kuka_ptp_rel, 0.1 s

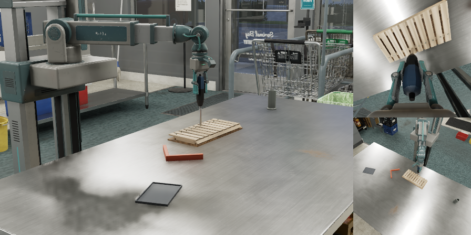R joints -26 89 60 60 0 -89 -130, 570 259 181, 1 0 -100, -40 -92 0, 30. Torso joints 690. Base. Camera 1687 -1411 578, -58 78 -25, 81 59 -1

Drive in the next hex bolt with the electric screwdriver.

PTP_REL {A1 0.00, A2 -0.20, A3 -0.1, A4 -0.1, A5 0.00, A6 0.19, A7 0.00}
GRIP(20.4)
